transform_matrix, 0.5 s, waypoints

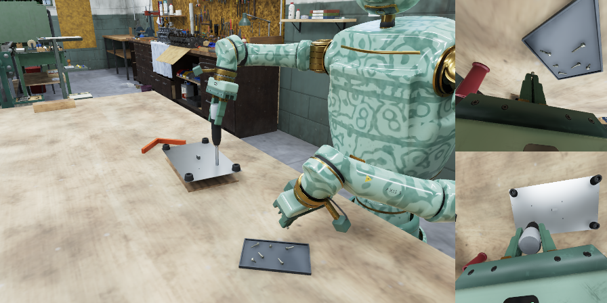R 517 -248 956, 27 0 -96, 0 -100 0, 31. L 534 136 813, -1 -55 -84, 100 2 -3, 2. Base. Camera 958 655 1251, -44 -82 -37, -88 48 -2
right matrix: 0.963 0.002 0.270 0.517 0.003 -1.000 -0.003 -0.248 0.270 0.004 -0.963 0.956; gripper: 0.031
left matrix: -0.034 0.999 -0.010 0.534 0.837 0.023 -0.546 0.136 -0.546 -0.027 -0.837 0.813; gripper: 0.002
base: 0.000 0.000 0.000

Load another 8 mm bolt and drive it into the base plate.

right matrix: 0.965 0.001 0.261 0.517 0.001 -1.000 -0.001 -0.248 0.261 0.001 -0.965 0.952; gripper: 0.000
left matrix: -0.855 0.518 -0.013 0.524 0.356 0.569 -0.742 0.099 -0.377 -0.639 -0.671 0.819; gripper: 0.003
